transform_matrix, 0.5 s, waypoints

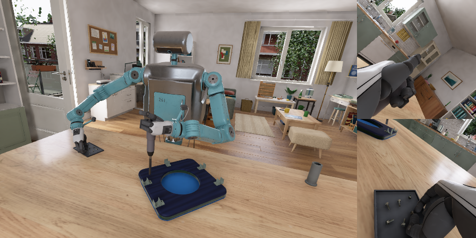R 437 -362 -1, -10 24 -96, 86 50 4, 0, tips 18 36 106, 18 58 108, 6 44 74. L 554 27 281, -1 -99 10, -100 1 -5, 0, tips 66 -95 79, 21 -33 67, 5 -29 63. Base. Camera 1108 356 497, -91 -27 -30, -31 95 7
right matrix: -0.494 0.863 -0.103 0.437 0.829 0.503 0.244 -0.362 0.262 0.035 -0.964 -0.001; gripper: 0.000; thumb: 0.018 0.036 0.106; index: 0.018 0.058 0.108; middle: 0.006 0.044 0.074
left matrix: -0.044 -0.999 -0.011 0.554 0.102 0.007 -0.995 0.027 0.994 -0.045 0.101 0.281; gripper: 0.000; thumb: 0.066 -0.095 0.079; index: 0.021 -0.033 0.067; middle: 0.005 -0.029 0.063
base: 0.000 0.000 0.000

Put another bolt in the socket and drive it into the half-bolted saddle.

right matrix: -0.493 0.863 -0.105 0.436 0.829 0.503 0.244 -0.362 0.263 0.033 -0.964 -0.003; thumb: 0.018 0.041 0.107; index: 0.020 0.051 0.107; middle: 0.006 0.044 0.073
left matrix: -0.045 -0.999 -0.012 0.554 0.095 0.007 -0.995 0.026 0.994 -0.046 0.095 0.281; thumb: 0.063 -0.096 0.080; index: 0.022 -0.036 0.061; middle: 0.005 -0.034 0.058
